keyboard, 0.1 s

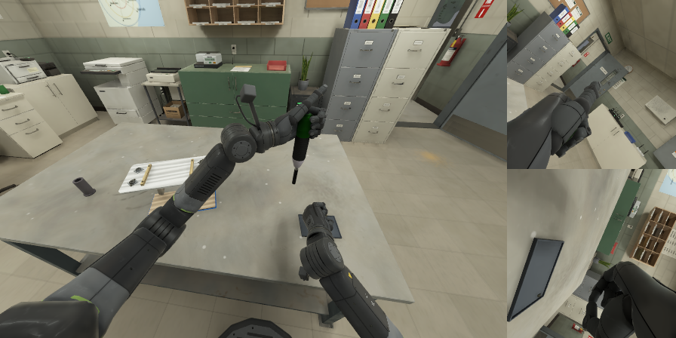R 245 500 331, 80 39 46, -53 8 85, 0, tips 18 41 106, 19 54 107, 6 44 68, -10 41 61, -21 40 55. L 181 167 353, 94 -3 -33, -33 11 -94, 0, tips 65 -95 80, 22 -36 70, 5 -37 74, -11 -34 73, -29 -44 76. Base. Head 7 38. Camera 1376, -1 65 76, 100 1 0

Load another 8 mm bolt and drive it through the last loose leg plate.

R> a2 r2 s1 i2 e3 l2
